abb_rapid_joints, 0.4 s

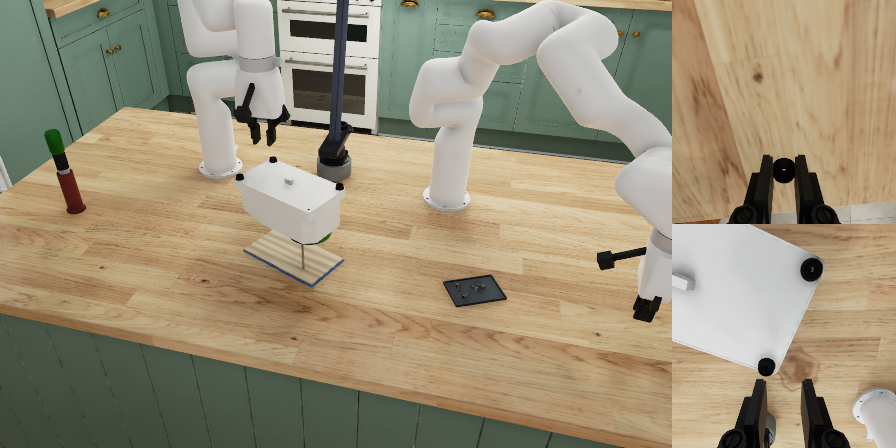R joints 34 -24 9 134 3 69 42, 314 -78 266, 1 0 -100, -1 -100 0, 26. L joints -22 33 -27 101 19 50 -155, 467 737 79, 0 0 -100, -99 14 0, 16. Camera 1361 370 815, -79 -21 -58, -26 97 0
T_ROB_R: MoveAbsJ [34.5,-23.8,9.1,133.6,3.4,69.4,42.4], vmax, fine, tool0;
T_ROB_R: g_MoveTo 26.5;
T_ROB_L: MoveAbsJ [-22.0,33.0,-26.7,101.0,18.7,50.4,-155.0], vmax, fine, tool0;
T_ROB_L: g_MoveTo 16.5;

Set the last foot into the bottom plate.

T_ROB_R: MoveAbsJ [28.4,-37.0,3.4,142.4,-0.4,72.1,40.5], vmax, fine, tool0;
T_ROB_R: g_MoveTo 36.4;
T_ROB_L: MoveAbsJ [-15.6,23.0,-31.9,100.3,13.6,60.6,-134.4], vmax, fine, tool0;
T_ROB_L: g_MoveTo 13.8;
